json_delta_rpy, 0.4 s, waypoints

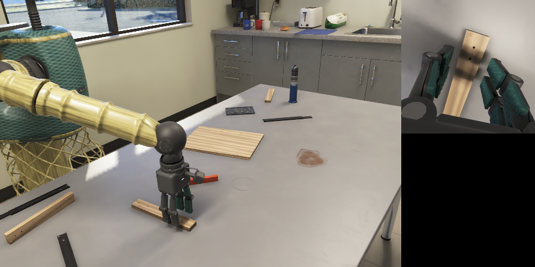R 840 -607 799, 0 0 -100, -34 -94 0, 52. Base. Camera 1097 -1289 1374, -23 88 -42, 97 22 -6

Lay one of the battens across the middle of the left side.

{"arm": {"position": {"x": -0.2, "y": 1.0, "z": -24.8}}}
